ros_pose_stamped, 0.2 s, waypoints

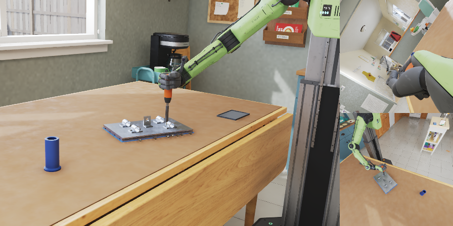R 454 -424 212, 55 84 4, 84 -55 -1, 0, tips 35 64 102, 20 38 68, 5 37 67, -9 34 61. Base. Camera 1667 365 466, -81 -54 -25, -57 82 5
pose: {position: {x: 0.4545, y: -0.4241, z: 0.2116}, orientation: {x: -0.613, y: -0.327, z: -0.631, w: 0.346}}
gripper: {position: 0.0000}
thumb: {thumb_x: 0.0350, thumb_y: 0.0643, thumb_z: 0.1022}
index: {index_x: 0.0200, index_y: 0.0380, index_z: 0.0678}
middle: {middle_x: 0.0054, middle_y: 0.0375, middle_z: 0.0672}
ring: {ring_x: -0.0093, ring_y: 0.0343, ring_z: 0.0612}
base: {forward: 0.0000, left: 0.0000, turn_left: 0.000}

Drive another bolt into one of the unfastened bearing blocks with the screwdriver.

pose: {position: {x: 0.4544, y: -0.4244, z: 0.2093}, orientation: {x: -0.614, y: -0.329, z: -0.629, w: 0.345}}
thumb: {thumb_x: 0.0340, thumb_y: 0.0651, thumb_z: 0.1021}
index: {index_x: 0.0218, index_y: 0.0466, index_z: 0.0576}
middle: {middle_x: 0.0046, middle_y: 0.0465, middle_z: 0.0572}
ring: {ring_x: -0.0105, ring_y: 0.0422, ring_z: 0.0551}
base: {forward: -0.0001, left: 0.0000, turn_left: 0.000}
